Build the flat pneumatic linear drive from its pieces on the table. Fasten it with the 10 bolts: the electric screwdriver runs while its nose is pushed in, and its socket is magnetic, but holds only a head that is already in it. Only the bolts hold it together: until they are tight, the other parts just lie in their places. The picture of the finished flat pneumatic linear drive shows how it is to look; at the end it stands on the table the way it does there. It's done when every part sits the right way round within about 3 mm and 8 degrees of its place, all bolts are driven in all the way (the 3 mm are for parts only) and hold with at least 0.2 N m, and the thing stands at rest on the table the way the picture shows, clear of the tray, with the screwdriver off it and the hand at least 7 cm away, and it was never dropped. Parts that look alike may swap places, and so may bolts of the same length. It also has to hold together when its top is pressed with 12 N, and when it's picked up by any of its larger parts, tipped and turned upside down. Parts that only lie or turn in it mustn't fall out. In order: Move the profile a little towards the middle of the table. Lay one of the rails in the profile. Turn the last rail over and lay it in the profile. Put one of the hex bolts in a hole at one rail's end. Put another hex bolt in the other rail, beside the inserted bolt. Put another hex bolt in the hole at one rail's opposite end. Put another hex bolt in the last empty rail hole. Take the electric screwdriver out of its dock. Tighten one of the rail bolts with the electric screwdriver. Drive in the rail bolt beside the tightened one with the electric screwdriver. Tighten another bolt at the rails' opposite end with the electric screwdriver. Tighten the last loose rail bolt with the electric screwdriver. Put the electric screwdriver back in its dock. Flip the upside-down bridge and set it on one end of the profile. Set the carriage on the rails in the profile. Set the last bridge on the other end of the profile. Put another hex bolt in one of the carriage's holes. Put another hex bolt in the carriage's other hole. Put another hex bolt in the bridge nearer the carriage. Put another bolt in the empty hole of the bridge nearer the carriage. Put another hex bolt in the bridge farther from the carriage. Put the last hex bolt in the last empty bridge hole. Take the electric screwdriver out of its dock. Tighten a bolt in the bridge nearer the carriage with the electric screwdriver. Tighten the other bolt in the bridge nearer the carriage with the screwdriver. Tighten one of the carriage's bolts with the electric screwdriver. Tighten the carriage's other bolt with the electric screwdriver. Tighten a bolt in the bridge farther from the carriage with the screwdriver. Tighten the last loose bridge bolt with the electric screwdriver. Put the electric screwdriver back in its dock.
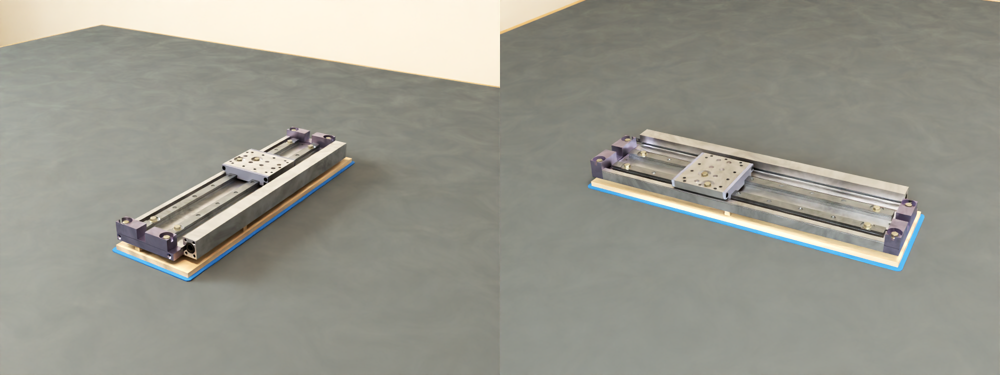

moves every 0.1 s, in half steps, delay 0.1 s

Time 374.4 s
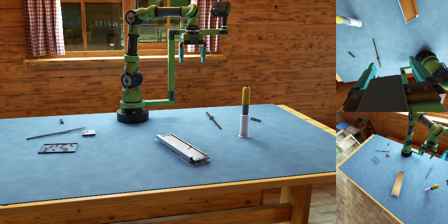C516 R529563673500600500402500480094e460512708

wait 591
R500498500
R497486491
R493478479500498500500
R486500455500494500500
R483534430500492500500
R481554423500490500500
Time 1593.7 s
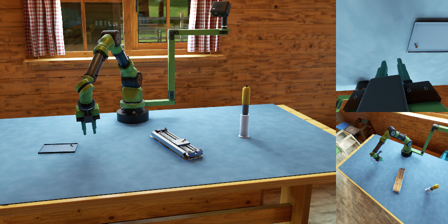C516 R416630618496593537403505475030e436534660

R441510491483468491500
R445512489485470493500
R451516489485472493500
R461518491487478493500
R473516495492486494500
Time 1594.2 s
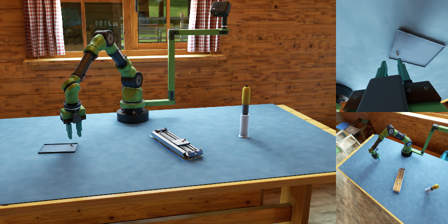C516 R399634615495598519417506445030e427535663

R486512497496492496500
hold
hold
hold
hold
hold
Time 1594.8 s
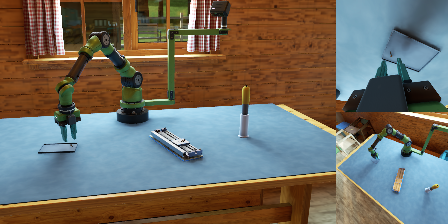C516 R395637614497599515421507439030e424536663

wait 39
R500500500500500500481
R499504501
R499508501501498501500
R499512501
R500514500500498500500
R500514500
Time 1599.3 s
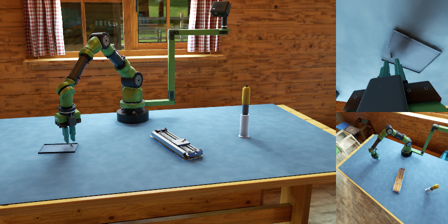C516 R395638614496599515422507438011e423537663

R500514500
R501512499
R501510499
R500508497
R499506499
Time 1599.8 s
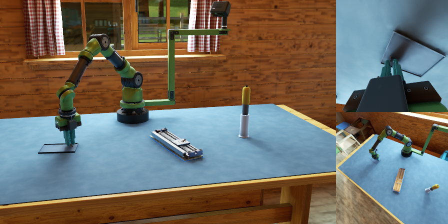C516 R395642614497599515422507438011e423538662

hold
hold
R500500500500500500489
hold
hold
hold
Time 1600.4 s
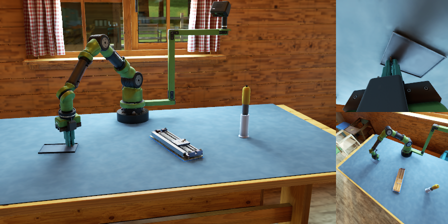C516 R395642613496599515422507438006e422539661

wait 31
R501498501
R511482503503504503500
R525468503506508506500
R541466508513514510500
R555470514520520514500
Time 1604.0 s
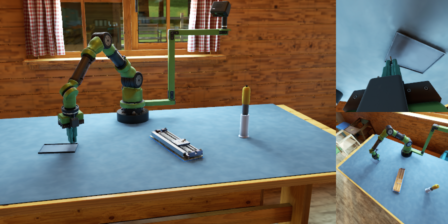C516 R398638614494598518419506441006e425536662

R562474515522522514500
R566478514522522514500
R566480514524522513500
R566482514522524512500
R565484515524524510500
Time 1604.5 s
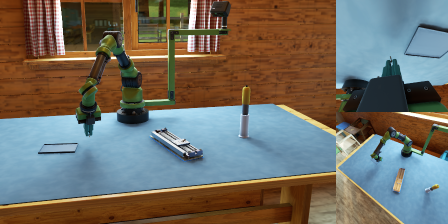C516 R416631619487591540408504461006e439535658

R562486515525522509500
R561488516525524509500
R562490518525524506500
R566490519525524506500
R569490519524524505500
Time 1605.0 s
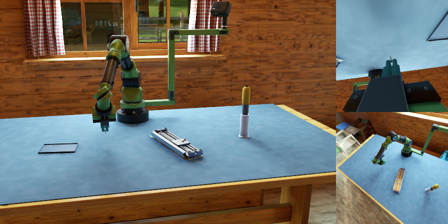C516 R433628624491578562401502483006e447539652

R566492519525524503500
R562492518527524502500
R561492519525524500500
R561494522524524499500
R562498524525524498500
